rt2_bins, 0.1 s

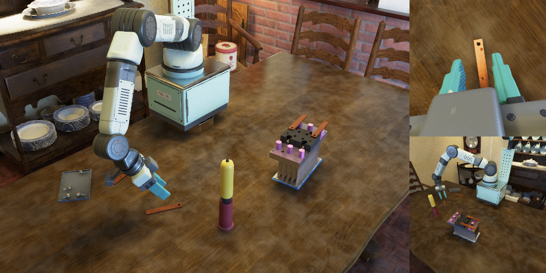R 301 -421 82, 26 50 -82, 88 -48 -1, 38. Camera 1024 -1010 877, -57 61 -55, 73 68 0

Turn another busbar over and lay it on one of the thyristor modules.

0 128 129 121 128 128 128 151
